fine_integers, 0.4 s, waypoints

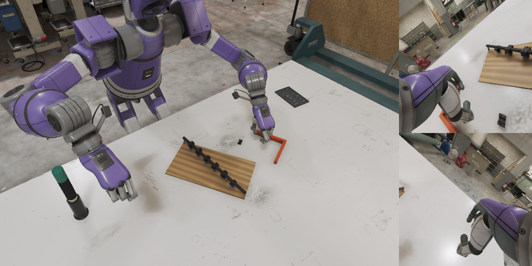R 581 -372 1022, 0 0 -100, 98 18 0, 21, tips 17 22 106, 17 71 108, 7 44 74, -10 41 66. L 530 201 825, 0 -1 -100, -97 23 0, 19, tips 16 -23 106, 17 -70 107, 6 -44 74, -10 -40 66. Base. Camera 1003 -459 1596, -57 44 -69, 61 80 1
58070,-37168,102164,20129,24077,-32,2055,1664,2211,10617,1672,7143,10766,657,4390,7407,-1031,4064,6564,53012,20096,82469,19393,-24619,116,1855,1650,-2335,10632,1696,-7011,10747,619,-4370,7437,-1014,-4040,6591,0,0,0

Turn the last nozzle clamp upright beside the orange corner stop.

58042,-37144,102186,20129,24077,-24,2108,1679,2169,10691,1677,7065,10756,658,4351,7353,-1029,4064,6573,51135,19317,81722,18345,-29786,-1291,1862,1638,-2291,10699,1749,-6973,10784,620,-4372,7448,-1016,-4040,6602,-2,1,0
